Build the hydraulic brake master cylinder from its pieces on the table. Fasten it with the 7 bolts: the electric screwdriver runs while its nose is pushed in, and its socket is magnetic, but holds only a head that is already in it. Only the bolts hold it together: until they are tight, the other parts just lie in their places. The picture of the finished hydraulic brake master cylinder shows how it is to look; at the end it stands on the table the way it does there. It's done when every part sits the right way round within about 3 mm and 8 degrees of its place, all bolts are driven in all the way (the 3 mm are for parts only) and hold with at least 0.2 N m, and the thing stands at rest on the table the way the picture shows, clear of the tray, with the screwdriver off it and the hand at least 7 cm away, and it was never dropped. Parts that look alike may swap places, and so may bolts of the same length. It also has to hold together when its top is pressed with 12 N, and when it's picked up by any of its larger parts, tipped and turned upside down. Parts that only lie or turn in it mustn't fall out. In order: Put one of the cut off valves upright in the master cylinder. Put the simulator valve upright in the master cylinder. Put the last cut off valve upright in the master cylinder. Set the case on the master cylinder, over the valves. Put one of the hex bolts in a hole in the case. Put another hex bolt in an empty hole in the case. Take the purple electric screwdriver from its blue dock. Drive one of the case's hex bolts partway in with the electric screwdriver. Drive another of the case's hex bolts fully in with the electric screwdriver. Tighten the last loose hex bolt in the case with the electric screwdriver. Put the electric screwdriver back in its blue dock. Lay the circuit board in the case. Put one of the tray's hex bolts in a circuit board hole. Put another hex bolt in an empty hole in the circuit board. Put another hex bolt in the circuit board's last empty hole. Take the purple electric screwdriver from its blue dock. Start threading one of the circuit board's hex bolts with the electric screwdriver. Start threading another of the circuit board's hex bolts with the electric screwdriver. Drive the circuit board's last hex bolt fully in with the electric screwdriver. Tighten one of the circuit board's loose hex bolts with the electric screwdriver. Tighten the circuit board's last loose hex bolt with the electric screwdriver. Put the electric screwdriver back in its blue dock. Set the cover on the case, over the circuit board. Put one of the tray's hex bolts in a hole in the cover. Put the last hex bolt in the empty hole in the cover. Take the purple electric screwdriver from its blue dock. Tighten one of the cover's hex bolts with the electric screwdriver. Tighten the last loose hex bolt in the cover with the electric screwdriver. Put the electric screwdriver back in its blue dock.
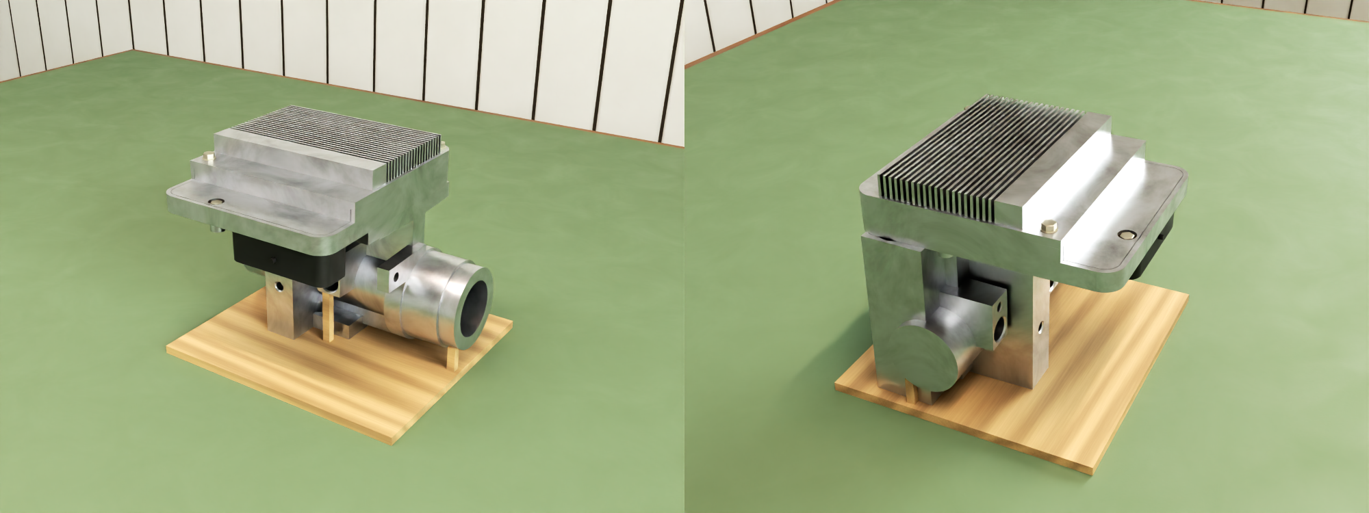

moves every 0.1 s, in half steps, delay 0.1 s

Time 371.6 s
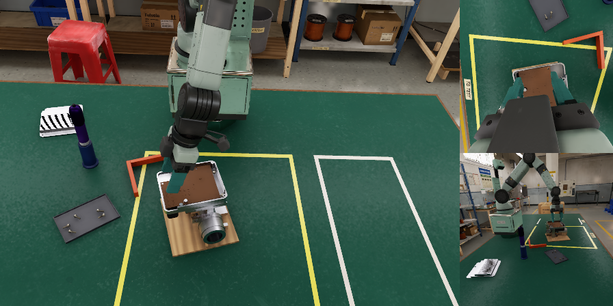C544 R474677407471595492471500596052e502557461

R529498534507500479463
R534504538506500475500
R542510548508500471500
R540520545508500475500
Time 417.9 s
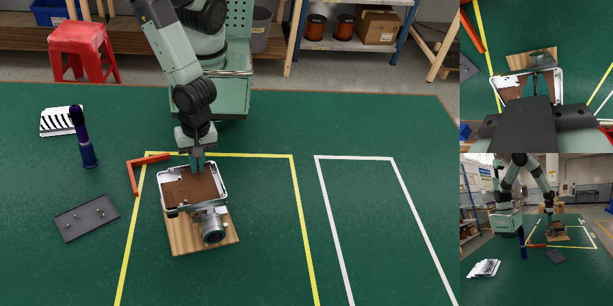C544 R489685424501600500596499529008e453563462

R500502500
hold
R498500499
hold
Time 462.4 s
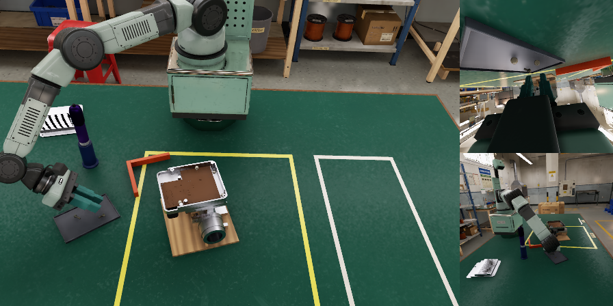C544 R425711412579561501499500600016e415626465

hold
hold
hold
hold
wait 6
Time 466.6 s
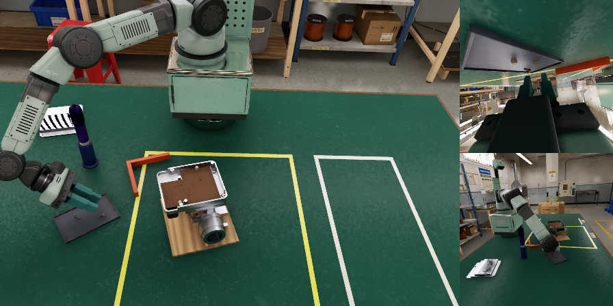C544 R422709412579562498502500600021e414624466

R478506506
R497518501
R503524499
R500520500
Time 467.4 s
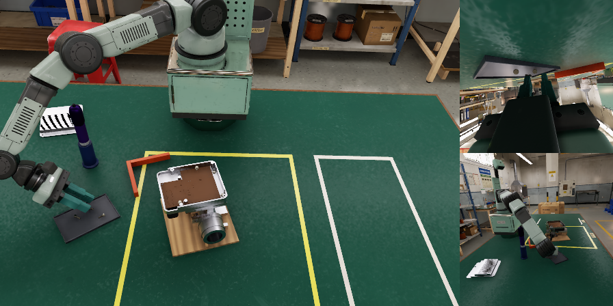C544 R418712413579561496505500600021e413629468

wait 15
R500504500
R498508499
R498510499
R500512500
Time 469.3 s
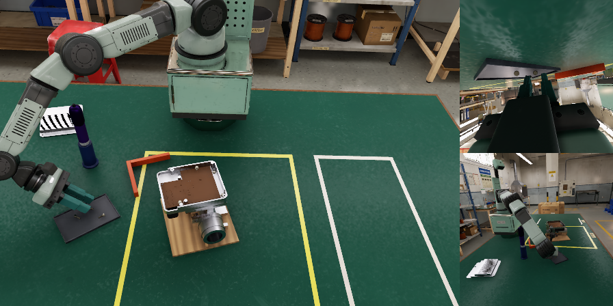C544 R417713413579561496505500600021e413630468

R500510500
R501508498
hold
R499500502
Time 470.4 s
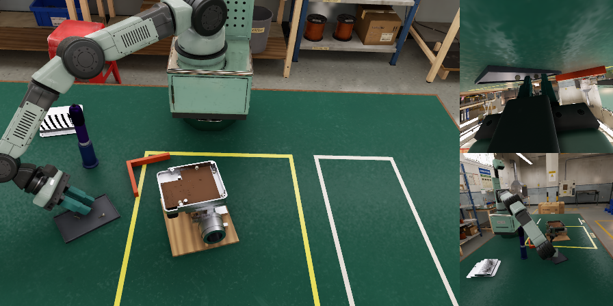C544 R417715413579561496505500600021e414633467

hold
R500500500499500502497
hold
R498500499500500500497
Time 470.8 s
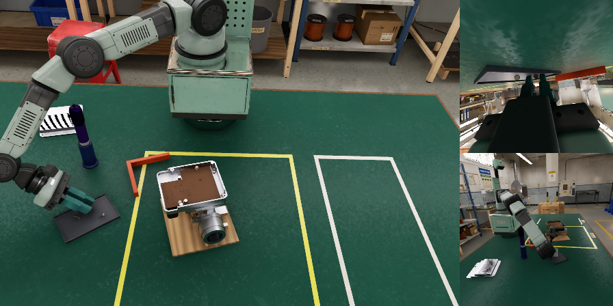C544 R418715413579561496505500600015e413632467

hold
R501500498500500500497
hold
R500500500500500500497
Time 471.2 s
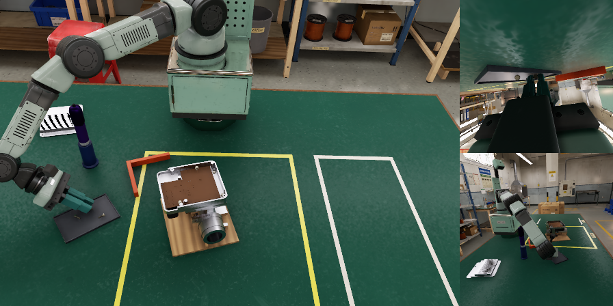C544 R417715413579561496505500600009e414632467

hold
hold
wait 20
R500492500
R502480501
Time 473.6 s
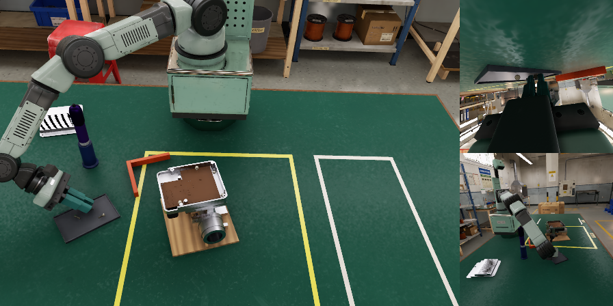C544 R417715413579561496505500600008e414632467

R503460499
R505442498498500499500
R515426495488492503500
R529418493475484507500
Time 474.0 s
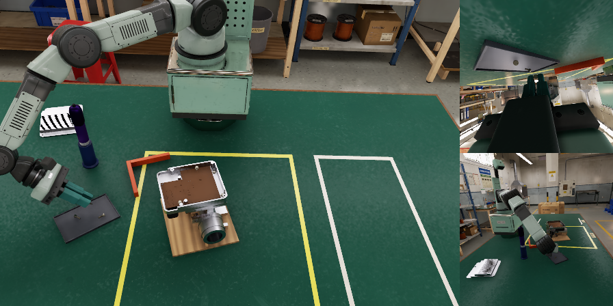C544 R418707413579561495505501600008e412623468

R539420490464476513500
R544436488456468516500
R544452488454464515500
R541464489456464516500
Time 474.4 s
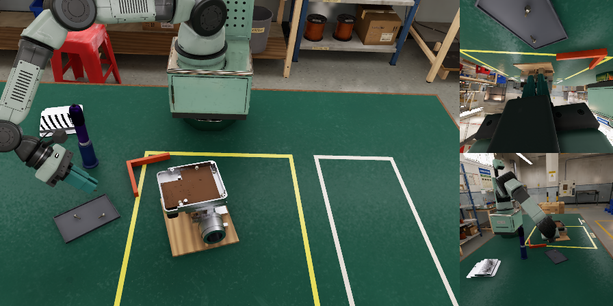C544 R426691411574567492487526596008e413601472

R541468489455464518500
R544470488455464518500e506452522
R542472488456462521500
R542476488458460521500
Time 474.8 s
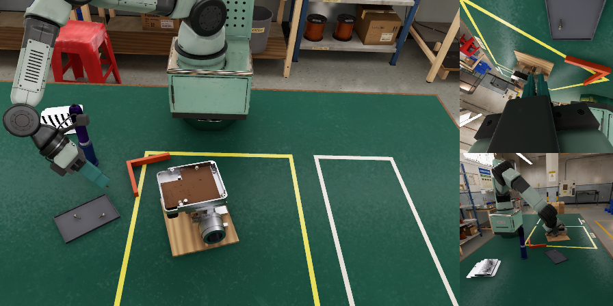C544 R435683409568573488458551575008e415590476

R542478488461460520500
R542480488461460520500
R542482488460458522500
R542484488462458523500
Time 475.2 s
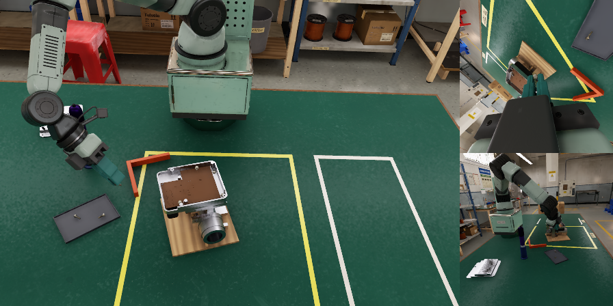C544 R444679406560579484431560541008e417582479

R542486488464458524500
R542486488466458525500e511480505
R545488486466456525500
R545490486468456525500
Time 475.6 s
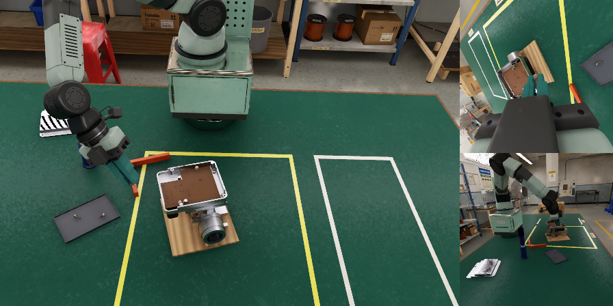C544 R454676403551584479414552499008e420577480

R547492485469456526500
R547494485469456526500
R549496486471454527500
R554498486473454528500
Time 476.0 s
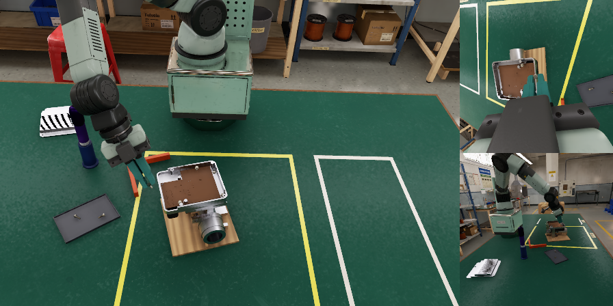C544 R464674400542587474413530460008e425572477

R561506485476460525500
R563514484480466522500
R546522489489478515500
R526526496
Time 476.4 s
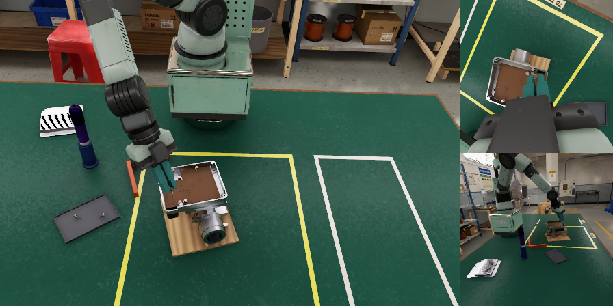C544 R476675397534589470427505432008e435568471

R509526499
R502522501
R500512500
hold
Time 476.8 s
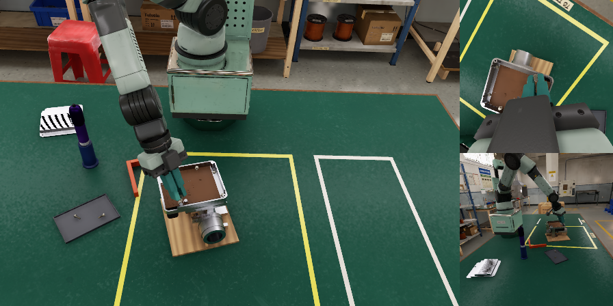C544 R480680396533590470430502429008e438570466

hold
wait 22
R500502500
R500506500
R499508497
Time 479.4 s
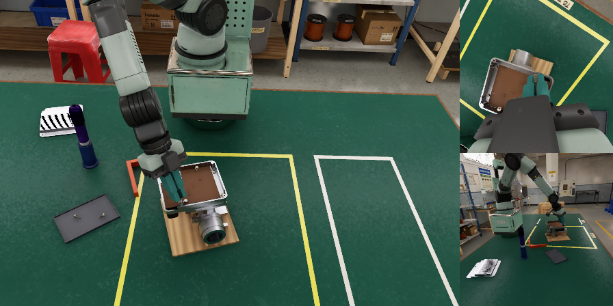C544 R480681396533590470429502429008e438570466

R499508497
R500506500
R502506501
hold
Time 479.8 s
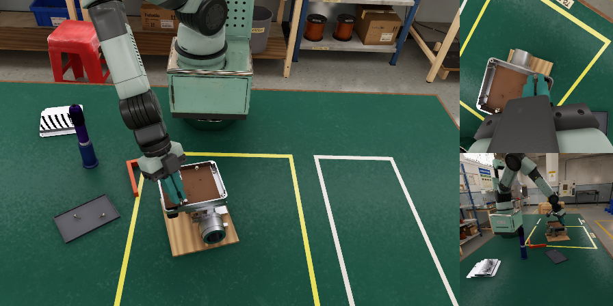C544 R480683396533590470429502429008e438571465

R500504500
R500500500
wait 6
R500500500500500500513
hold
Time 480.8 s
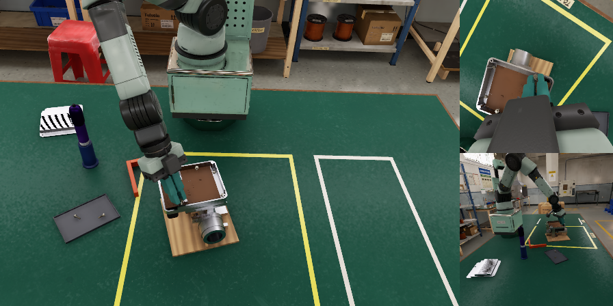C544 R480683396533590470429502429008e438571465

hold
hold
hold
hold
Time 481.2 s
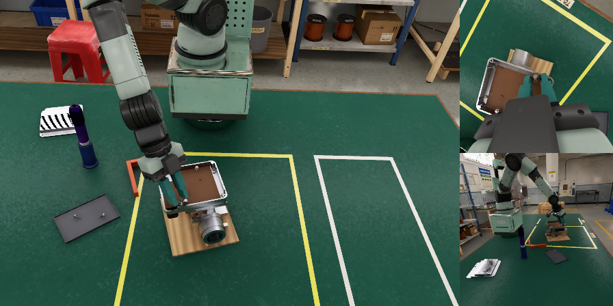C544 R480683396533590470429502429021e438571465

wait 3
R500500500503500503500
R497500501509500510500
R497498501515500515500
R498496499518500519500
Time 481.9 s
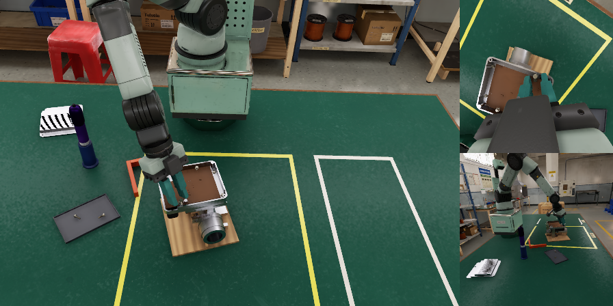C544 R480683396528592474429502429021e441570464

R499498502520500524500
R499496502522500525500
R500496500522500525500
R500496500521500522500
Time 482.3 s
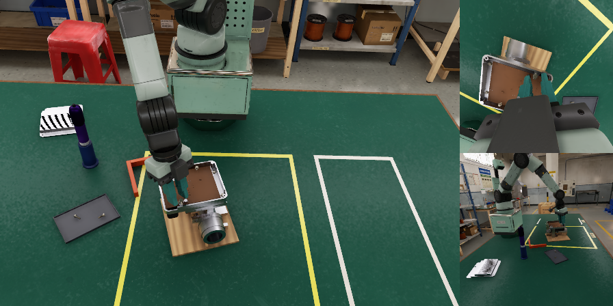C544 R479682396512599489429501429021e453567459

R500496500516500518500
R500498500512500514500
R500500500508500508500
hold
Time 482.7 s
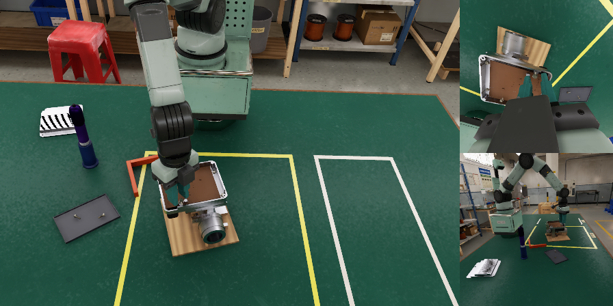C544 R479681396500600500429500429021e462567454

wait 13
R500500500500500500497
hold
hold
R500500500500500500497
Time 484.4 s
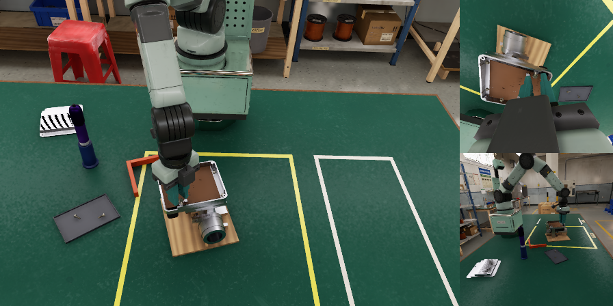C544 R479682396500600501429501429018e463568454

hold
R500500500500500500497
hold
R500500500500500500497
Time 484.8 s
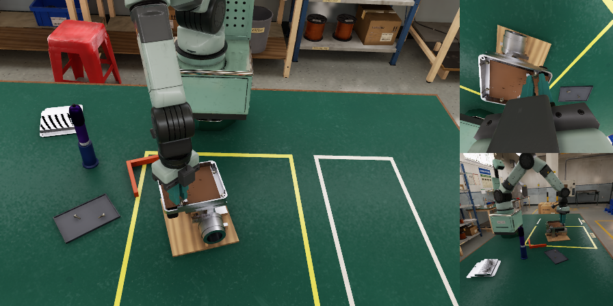C544 R479682396500600501429501429012e463568454

hold
R500500500500500500497
hold
hold
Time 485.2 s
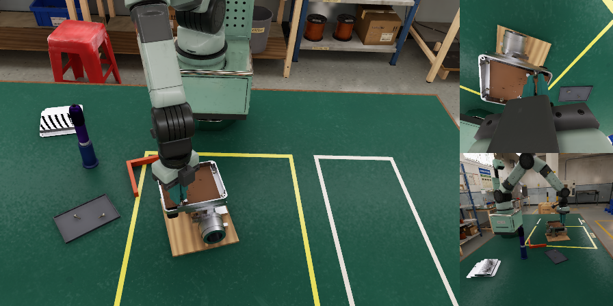C544 R479682396500600501429501429008e463568454

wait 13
R500496500
R498488499
R493480506
R481478524
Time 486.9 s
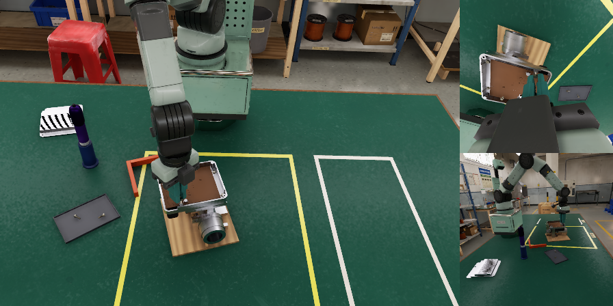C544 R479680396500600501429501429008e463567454

R467484547500498500500
R453496565500496500500
R452506567500496500500
R459512556
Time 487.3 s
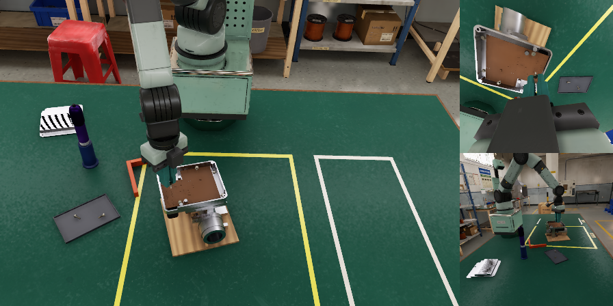C544 R471678407500600500431500428008e459561461

R471514538502498501500
R485518520
R495520507
R500520500
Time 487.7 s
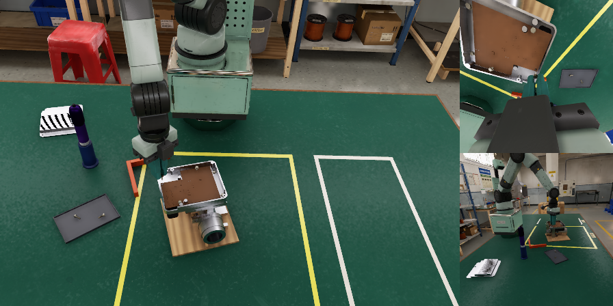C544 R466681414500600501431501427008e456559465

R500516500
hold
R500502500
hold
